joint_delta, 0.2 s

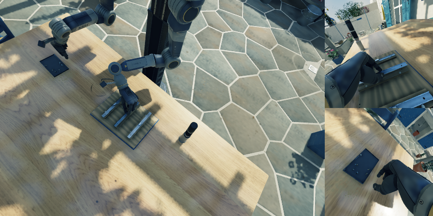R joints 34 11 -40 94 -19 -104 89, 414 -279 81, -1 19 -98, 3 -98 -19, 11, tips 15 28 125, 15 65 125, 6 43 74, -10 40 66, -21 39 60. L joints -25 2 -6 82 -54 -98 129, 410 222 53, 36 26 -89, 6 -96 -26, 0, tips 16 -36 125, 16 -55 126, 7 -44 66, -10 -42 59, -21 -40 53. Torso joints 659. Base. Camera 661 493 907, -42 -15 -89, -63 76 17

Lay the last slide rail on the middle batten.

R500500500500500500500499t500500500i500500500m500500500r500500500l500500500 L500500500493502504506500t501493498i501506498m500500500r499500501l500500500
